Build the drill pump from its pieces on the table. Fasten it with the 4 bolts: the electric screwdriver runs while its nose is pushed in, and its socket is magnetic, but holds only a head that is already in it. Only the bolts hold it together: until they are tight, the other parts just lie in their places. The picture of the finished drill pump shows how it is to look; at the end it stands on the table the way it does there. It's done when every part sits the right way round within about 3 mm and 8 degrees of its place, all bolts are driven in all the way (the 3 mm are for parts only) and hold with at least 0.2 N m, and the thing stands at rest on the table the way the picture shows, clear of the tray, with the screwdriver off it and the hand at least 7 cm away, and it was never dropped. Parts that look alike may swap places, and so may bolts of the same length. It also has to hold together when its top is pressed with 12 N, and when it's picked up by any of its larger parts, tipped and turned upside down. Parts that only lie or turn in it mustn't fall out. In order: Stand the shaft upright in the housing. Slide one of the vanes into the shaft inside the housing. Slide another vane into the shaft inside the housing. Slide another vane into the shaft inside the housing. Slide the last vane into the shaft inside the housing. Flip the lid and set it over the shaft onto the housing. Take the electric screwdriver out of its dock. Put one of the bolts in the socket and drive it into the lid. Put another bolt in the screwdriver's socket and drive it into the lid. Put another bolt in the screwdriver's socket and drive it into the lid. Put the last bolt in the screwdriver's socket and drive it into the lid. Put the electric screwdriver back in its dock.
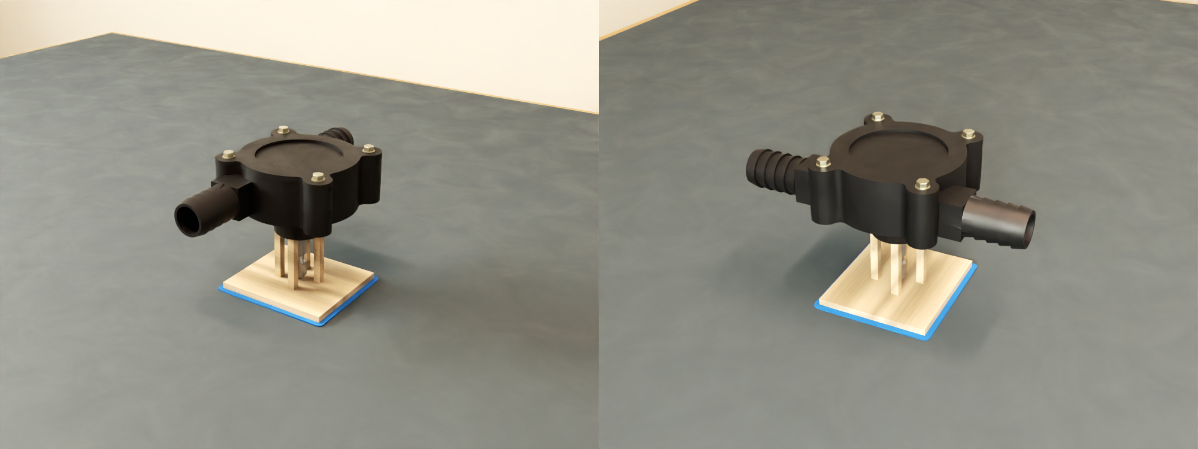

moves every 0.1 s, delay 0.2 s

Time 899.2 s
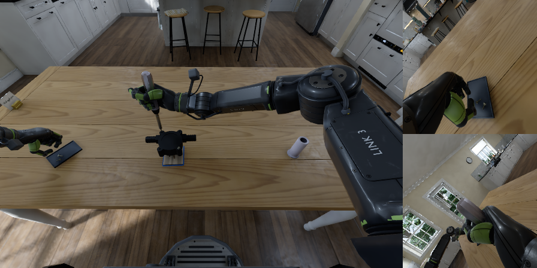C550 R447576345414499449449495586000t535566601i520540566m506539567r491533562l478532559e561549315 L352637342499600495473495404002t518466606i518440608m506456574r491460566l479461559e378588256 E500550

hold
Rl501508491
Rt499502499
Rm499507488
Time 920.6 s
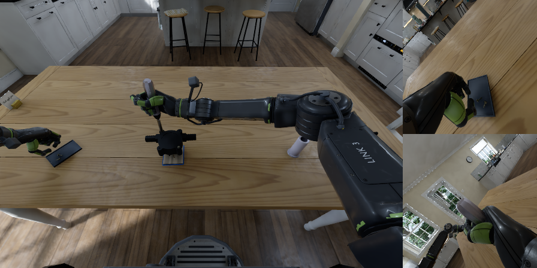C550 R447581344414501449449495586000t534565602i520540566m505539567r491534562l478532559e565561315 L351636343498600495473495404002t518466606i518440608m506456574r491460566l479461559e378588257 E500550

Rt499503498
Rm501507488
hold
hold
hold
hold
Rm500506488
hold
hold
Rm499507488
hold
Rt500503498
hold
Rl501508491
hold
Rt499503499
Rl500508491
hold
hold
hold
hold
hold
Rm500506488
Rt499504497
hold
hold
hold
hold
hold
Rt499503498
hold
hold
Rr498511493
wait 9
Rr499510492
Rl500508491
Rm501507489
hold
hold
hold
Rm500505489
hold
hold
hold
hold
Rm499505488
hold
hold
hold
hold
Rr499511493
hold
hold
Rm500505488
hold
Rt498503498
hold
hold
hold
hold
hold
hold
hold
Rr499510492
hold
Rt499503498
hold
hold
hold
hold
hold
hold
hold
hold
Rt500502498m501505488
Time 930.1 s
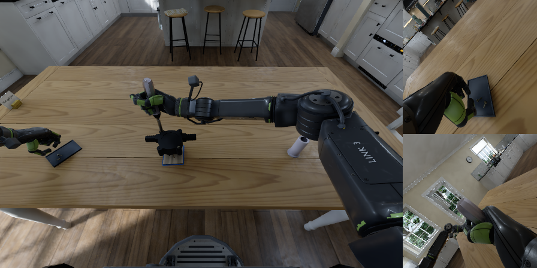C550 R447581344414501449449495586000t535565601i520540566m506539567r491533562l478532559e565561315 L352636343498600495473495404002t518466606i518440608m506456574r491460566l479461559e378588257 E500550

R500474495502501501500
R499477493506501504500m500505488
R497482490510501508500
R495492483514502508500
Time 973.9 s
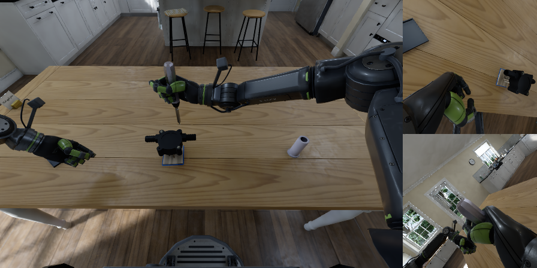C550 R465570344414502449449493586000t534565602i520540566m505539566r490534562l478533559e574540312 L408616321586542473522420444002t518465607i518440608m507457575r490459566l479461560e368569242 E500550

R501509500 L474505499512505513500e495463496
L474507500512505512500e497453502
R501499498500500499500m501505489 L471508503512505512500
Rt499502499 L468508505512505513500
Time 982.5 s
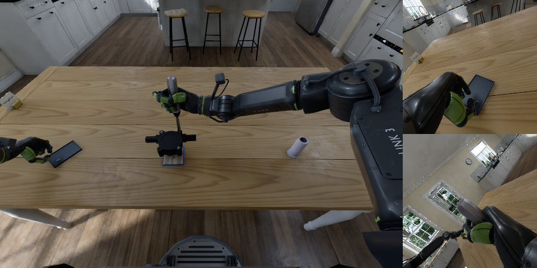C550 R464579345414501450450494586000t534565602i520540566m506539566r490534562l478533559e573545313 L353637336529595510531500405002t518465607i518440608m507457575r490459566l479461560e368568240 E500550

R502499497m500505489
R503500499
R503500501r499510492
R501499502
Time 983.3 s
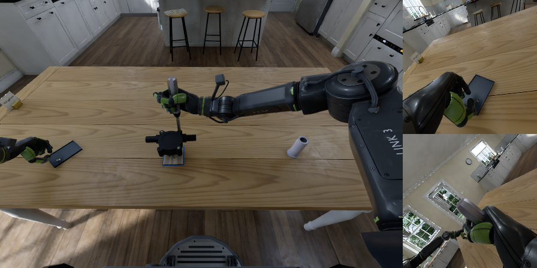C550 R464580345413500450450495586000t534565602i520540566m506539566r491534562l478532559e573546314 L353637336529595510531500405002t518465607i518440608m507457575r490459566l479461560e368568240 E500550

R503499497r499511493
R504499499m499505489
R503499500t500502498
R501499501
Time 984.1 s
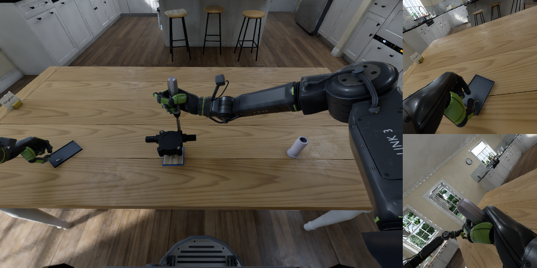C550 R464580345414501450450494586000t535565601i520540566m505539566r491534562l478533559e573546314 L353637336529595510531500405002t518465607i518440608m507457575r490459566l479461560e368568240 E500550

hold
Ri501505491
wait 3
Re519539496
R501500499
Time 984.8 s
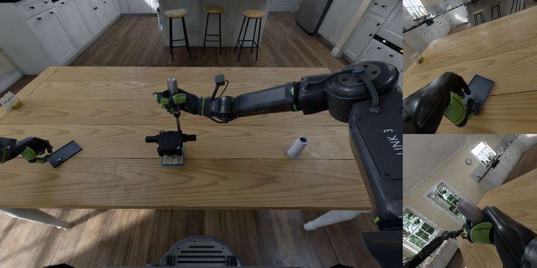C550 R464580345413501450450494586000t535565601i521540566m505539566r491534562l478533559e573546314 L353637336529595510531500405002t518465607i518440608m507457575r490459566l479461560e368568240 E500550

R504501500
Rm500505489
R500503500t499502499i501505490
Rl500508491 L501499499
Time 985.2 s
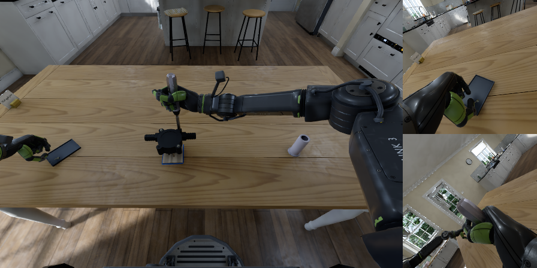C550 R464578345414501450450494586000t535565601i521540566m505539566r491534562l478533559e578554313 L352634336529595510531500405002t518465607i518440608m507457575r490459566l479461560e368566240 E500550

hold
R502502499
R502503499
Ri500505490
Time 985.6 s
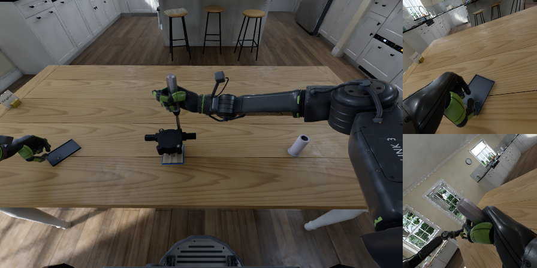C550 R464578345413501450450494586000t535565601i521540566m505539566r491534562l478532559e578554313 L352634336529595510531500405002t518465607i518440608m507457575r490459566l479461560e368566240 E500550

R501503500
Rt499502500
hold
R502503499
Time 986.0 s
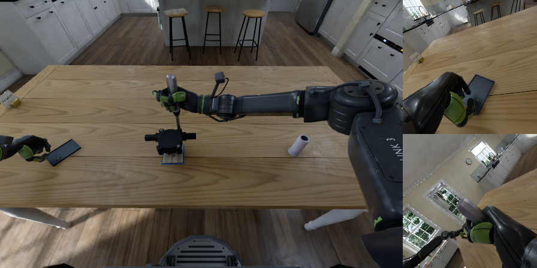C550 R464578345413501450450494586000t535565602i520540566m505539566r491534562l478532558e578554313 L352634336529595510531500405002t518465607i518440608m507457575r490459566l479461560e368566240 E500550

hold
R502503500t499503498l500508492
hold
Rm501505489
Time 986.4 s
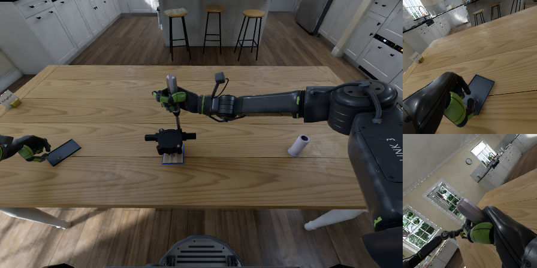C550 R464579345413501450450494586000t535565603i520540566m505539566r491534562l478532559e578554313 L352634336529595510531500405002t518465607i518440608m507457575r490459566l479461560e368566240 E500550

R502503499
Rt499503498
R501503500
R501503500t499503497
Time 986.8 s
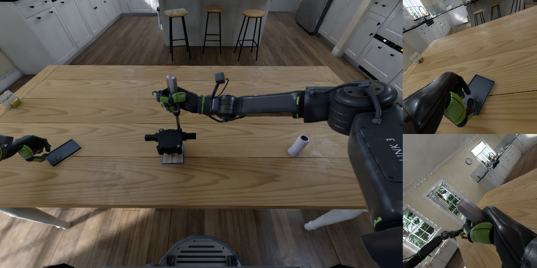C550 R464579345414501450450494586000t535565602i520540566m506539566r491534562l478533559e578554313 L353634336529595510531500405002t518465607i518440608m507457575r490459566l479461560e368566240 E500550

Rm500505489
R502503499
hold
hold
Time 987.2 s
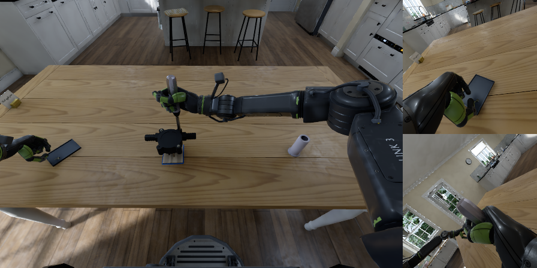C550 R464579345413501450450494586000t534566601i520540566m506539566r491534562l478533559e578554313 L352634336529595510531500405002t518465607i518440608m507457575r490459566l479461560e368566240 E500550

R502503500m499505489
Rt499502499
hold
R501504499
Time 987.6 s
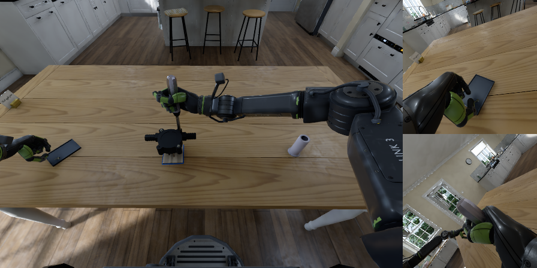C550 R464579345413501450450494586000t534566601i520540566m505539566r491534562l478533559e578554313 L353634336529595510531500405002t518465607i518440608m507457575r490459566l479461560e368566240 E500550

hold
Ri501505490
hold
hold
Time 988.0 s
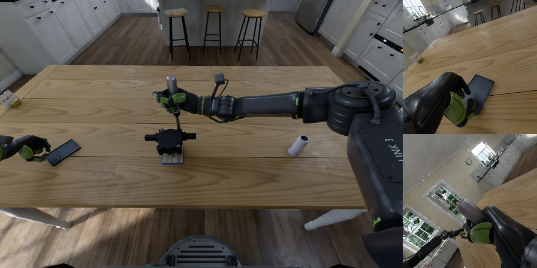C550 R464579345413501450450494586000t534566601i520540566m505539566r491534562l478533559e578555313 L352634336529595510531500405002t518465607i518440608m507457575r490459566l479461560e368566240 E500550

hold
Rt499502499
R502503500
hold
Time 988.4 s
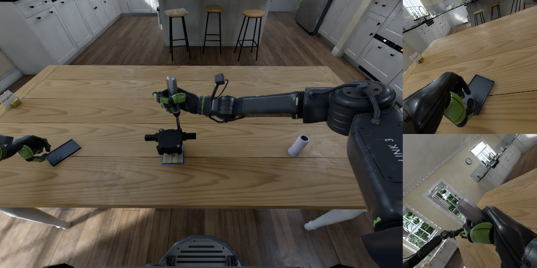C550 R464580345413501450450494586000t534566601i520540566m505539566r491534562l478533559e578555313 L352634336529595510531500405002t518465607i518440608m507457575r490459566l479461560e368566240 E500550

Rm500506489
Rt500502499r498511494
hold
hold
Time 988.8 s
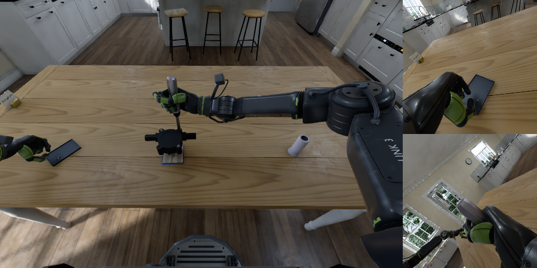C550 R464580345413501450450494586000t535565602i520540566m505539566r491534562l478533559e578555313 L352634336529595510531500405002t518465607i518440608m507457575r490459566l479461560e368566240 E500550

Rt499502499
hold
Re505518498
Rr499510493
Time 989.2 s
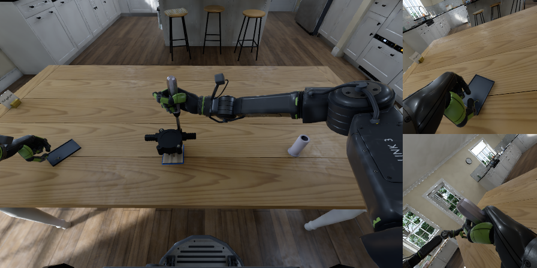C550 R464580345414501450450494586000t535565602i520540566m505539566r490534562l478533559e578554313 L352634336529595510531500405002t518465607i518440608m507457575r490459566l479461560e368566240 E500550

R502503499
hold
hold
R502503500
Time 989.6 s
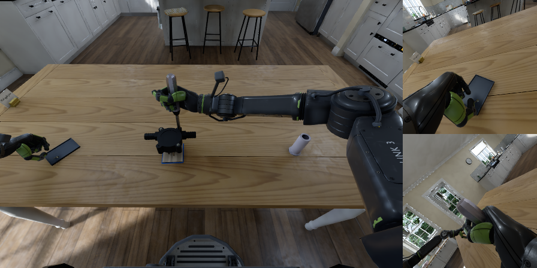C550 R464578345414502450450494586000t535565602i520540566m505539566r490534562l478533559e579557312 L353633336529595510531500405002t518465607i518440608m507457575r490459566l479461560e368564240 E500550

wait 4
Rm501505489
hold
Ri500504489
hold
hold
Rm500505489
hold
hold
Rt499503498m499505489
Rl500507491
hold
Ri501505490
hold
hold
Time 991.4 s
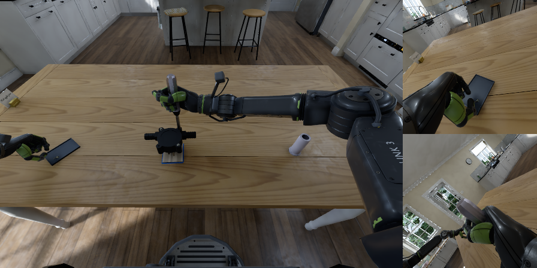C550 R464578345414501450450494586000t535565602i520540566m505539566r490534562l478532558e579557312 L353633336529595510531500405002t518465607i518440608m507457575r490459566l479461560e368565240 E500550

hold
hold
hold
Rl501508492
hold
Rm500506489
hold
hold
Rl499510491
hold
hold
R502503500r499510493
hold
hold
hold
hold
Ri500505490
hold
hold
hold
hold
Rm501506489
hold
hold
hold
hold
Ri501505490m500505489
hold
hold
hold
Rm499505489
hold
hold
hold
hold
Ri501505491
hold
hold
hold
hold
hold
Rm500505489
hold
hold
Ri500505490r499511493
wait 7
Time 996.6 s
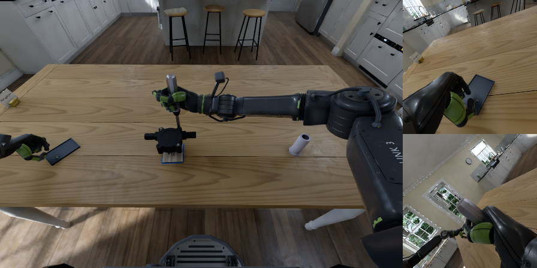C550 R464578345414501450450494586000t535565602i520540566m505539566r490534562l478533559e579557312 L353633336529595510531500405002t518465607i518440608m507457575r490459566l479461560e368565240 E500550

hold
hold
Rm501506489
Ri501505490l499509491
hold
hold
hold
Rm500505489l500509491
hold
hold
Rm499505489
hold
Rr498510493
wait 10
Rm500505489
Rr499511493
hold
hold
hold
hold
hold
hold
hold
hold
Rl500509490
Ri500505490
hold
Rm501506489
hold
Rl501508491
hold
hold
Rt500503498m500505489
hold
hold
hold
Rm499505489
hold
Ri501504490
Rt499503498l500508492
hold
hold
hold
hold
hold
hold
hold
hold
R502501500m500506489
R502497499
R502494499
R501493499
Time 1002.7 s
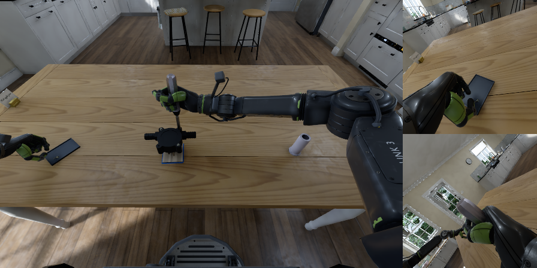C550 R464578345414501450450494586000t535565602i520540566m505539566r491534562l478533559e579556312 L353633336529595510531500405002t518465607i518440608m507457575r490459566l479461560e368564240 E500550

R502487499
R502478499500499500500r499511493
R501478498498496500500
R500484498495492501500
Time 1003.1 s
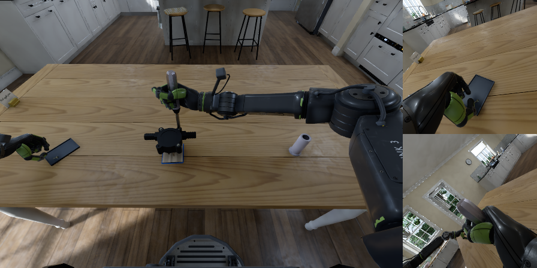C550 R465573345414500450450495586000t535566602i520540566m505539566r491534562l478533559e580554312 L352633336529595510531500405002t518465607i518440608m507457575r490459566l479461560e368564239 E500550

R500488498493490504500
R500488497492489507500
R499488495492489510500
R498488493493491513500
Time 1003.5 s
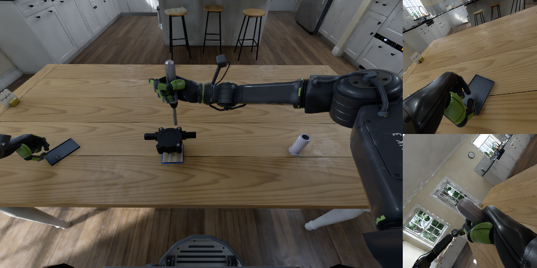C550 R465567344422489439438499579000t535566602i520540566m505539566r491534562l478533559e575549313 L352633336529595510531500405002t518465607i518440608m507457575r490459566l479461560e368564239 E500550

R496488492495496515500m501505489
R494489492497500517500t499502499
R491491491498505516500
R487494489498510514500
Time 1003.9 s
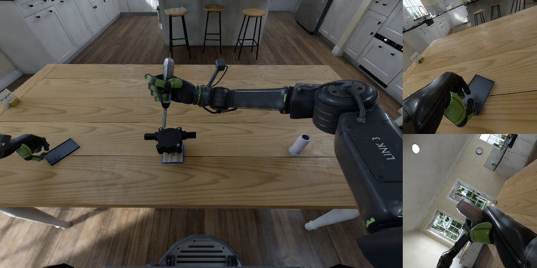C550 R463562341432467435433491574000t535565602i520540566m506539566r491534562l478533559e570558314 L353633336529595510531500405002t518465607i518440608m507457575r490459566l479461560e368564239 E500550

R483497487497514509500
R479501486494516503500
R478503487492514497500m500505489l500508492
R479503489492511494500
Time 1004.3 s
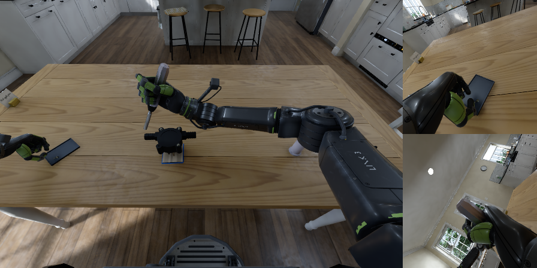C550 R455560337426454451450487586000t535565602i520540566m506539566r491534562l478533559e569574311 L353633336529595510531500405002t518465607i518440608m507457575r490459566l479461560e368564239 E500550

R482502490494508493500
R486501491496505494500
R492498493498503496500
R498498496499501498500
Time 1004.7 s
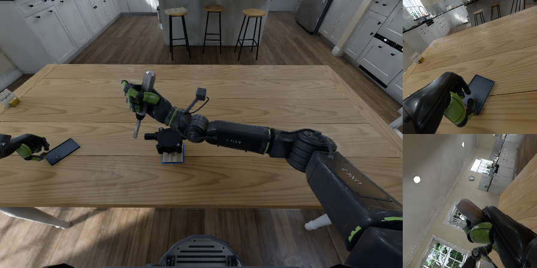C550 R446562334417456465461500592000t535565602i520540566m506539566r491534562l478533559e567588306 L353633336529595510531500405002t518465607i518440608m507457575r490459566l479461560e368564240 E500550

Rm499505489
hold
hold
hold
hold
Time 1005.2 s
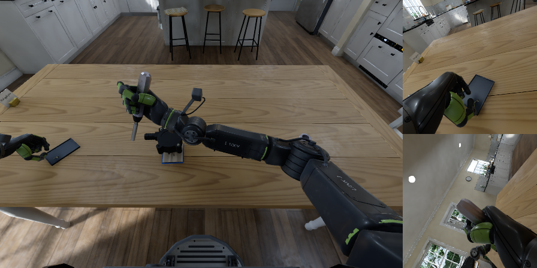C550 R445562333416457466462502592000t535565602i520540566m505539566r491534562l478533559e566591305 L353633336529595510531500405002t518465607i518440608m507457575r490459566l479461560e368564240 E500550

hold
hold
hold
Rm500506489
hold
hold
hold
Rt499502498
Ri500505489l500507491
hold
hold
Rm501506489
Rl500508492
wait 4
Rt499502499m500506489
hold
Rl501508492
Ri501505490
Rt499502500
hold
Rm499506489
hold
Rt499503498
hold
hold
hold
Rt500503497
Rm500506489
hold
Rt499503498
hold
hold
hold
Rl500508492
hold
Rm501506489
Rt499503499 L502504499
L504512500500501500500
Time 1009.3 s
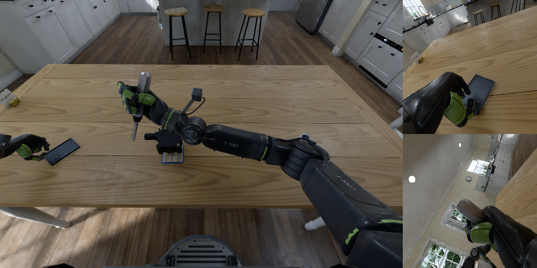C550 R445562333416457466462502592000t535566601i520540566m505539566r491534562l478533558e566591305 L353633336529595510531500405002t518465607i518440608m507457575r490459566l479461560e368564240 E500550

L504516500
L504516501
Rt499503498 L503513500500500500500
Rm500506489 L502510499
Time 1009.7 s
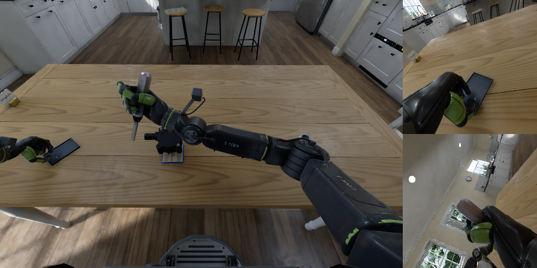C550 R445562333416457466462502592000t535565602i520540566m506539566r491534562l478533558e566591305 L354638337529595509530500405002t518465607i518440608m507457575r490459566l479461560e369571240 E500550

L501504499
hold
hold
Rm499506489
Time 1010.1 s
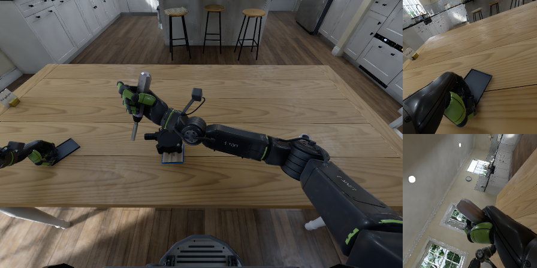C550 R445562333416457466462502592000t535565602i520540566m506539566r491534562l478533558e566591305 L354643337529595509530500405002t518465607i518440608m507457575r490459566l479461560e370574241 E500550

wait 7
Rm500506489
hold
hold
L500500498
L499501498
L500502498
L501502499
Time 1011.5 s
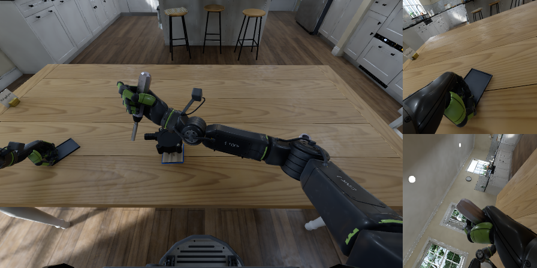C550 R445562333416457466462502592000t535565602i520540566m505539566r491534562l478533558e566591305 L353643337529595509530500405002t518465607i518440608m507457575r490459566l479461560e370574241 E500550

Rm501506489 L501503499
hold
L502503498t500496499i500504499m500500499r500500499l500500499
Rt499502497i501505491 L502504498t501493497i501507497m500500497r500500497l500500497
